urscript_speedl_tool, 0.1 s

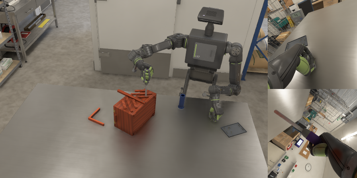R 79 920 1310, -18 14 -97, 98 11 -16, 0, tips 35 63 103, 20 36 70, 5 35 69, -9 32 64, -21 38 54. L 581 1333 1410, -24 96 -17, -44 5 90, 0, tips 18 -41 105, 19 -54 107, 7 -45 62, -10 -43 56, -22 -42 51. Base. Camera 2090, 1 60 80, 100 -1 0

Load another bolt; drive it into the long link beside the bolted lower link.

speedl(in_tool([-0.011, 0.175, -0.043, -0.16, -0.02, 0.04]), a=5) # right
rq_move(255) # right
set_thumb([0.000, 0.000, 0.000]) # right
set_index([0.000, 0.000, 0.000]) # right
set_middle([0.000, 0.000, 0.000]) # right
set_ring([0.000, 0.000, 0.000]) # right
set_little([-0.001, -0.005, 0.010]) # right
speedl(in_tool([0.018, -0.001, -0.055, -0.05, 0.05, 0.08]), a=5) # left
rq_move(255) # left
set_thumb([0.000, 0.000, 0.000]) # left
set_index([0.000, 0.000, 0.000]) # left
set_middle([0.000, 0.000, 0.000]) # left
set_ring([0.000, 0.000, 0.000]) # left
set_little([0.000, 0.000, 0.000]) # left
set_base([0.000, 0.000, 0.00])
